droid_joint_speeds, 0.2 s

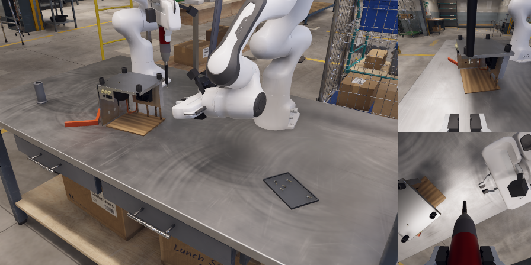R joints 67 14 -17 91 4 76 80, 449 138 1160, -1 0 -100, 51 86 0, 34. L joints -66 17 62 148 73 68 28, 457 208 955, 0 -98 -22, -100 0 1, 12. Camera 1266 854 1408, -71 -51 -48, -58 81 0

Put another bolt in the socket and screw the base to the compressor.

[-0.03, -0.71, 0.02, 0.90, -0.22, -0.22, -0.42, 1.00, -0.09, -0.41, -0.19, 0.07, -0.37, -0.11, 0.27, 0.85]
